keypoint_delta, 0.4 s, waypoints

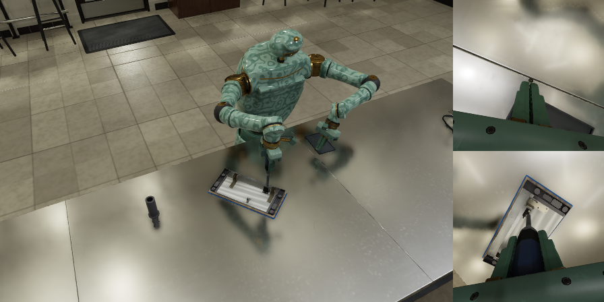R 155 995 970, 0 100 2, 28 2 -96, 30. L 439 1147 1239, -35 90 -25, -57 0 82, 2. Base. Camera 1192, -2 68 73, 100 2 0

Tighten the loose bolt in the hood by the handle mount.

R502501499509502472492500529 L491508449460461455457462464 B500500500
